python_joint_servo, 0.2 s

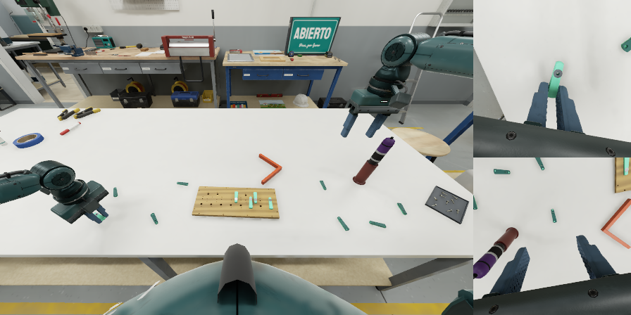R joints 121 49 -122 75 111 -87 22, 529 -363 277, 0 0 -100, 1 100 0, 65. L joints 82 81 -107 101 84 -66 -92, 381 449 44, 1 1 -100, 91 -41 1, 13. Torso joints 376. Base. Head 0 42. Camera 113 0 550, 74 0 -67, 0 -100 0
right.servo_j([2.107, 0.848, -2.134, 1.317, 1.941, -1.526, 0.379])
right.gripper.move(0.065)
left.servo_j([1.435, 1.408, -1.868, 1.762, 1.457, -1.151, -1.604])
left.gripper.move(0.013)
torso.move(0.376)
base.move(0.000, 0.000, 0.000)
head.move(0.003, 0.733)

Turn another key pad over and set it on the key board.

right.servo_j([2.051, 0.863, -2.141, 1.346, 1.914, -1.461, 0.393])
right.gripper.move(0.032)
left.servo_j([1.507, 1.353, -1.931, 1.847, 1.431, -1.168, -1.548])
left.gripper.move(0.000)
